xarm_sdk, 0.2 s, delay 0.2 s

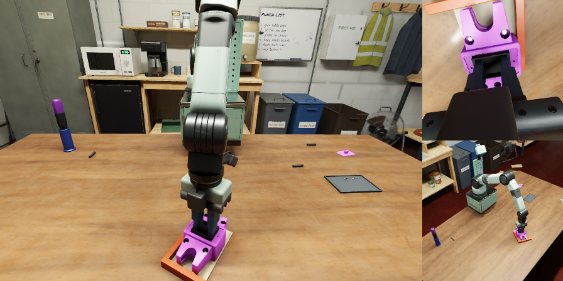R 530 -40 824, 0 1 -100, -52 -85 -1, 26. Camera 877 -56 1187, -91 6 -41, 5 100 3
arm.set_servo_cartesian([529.8, -39.7, 824.3, -179.6, 0.0, -31.5])
arm.set_gripper_position(232)

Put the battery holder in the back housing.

arm.set_servo_cartesian([530.1, -39.3, 817.8, -179.5, 0.1, -31.5])
arm.set_gripper_position(286)
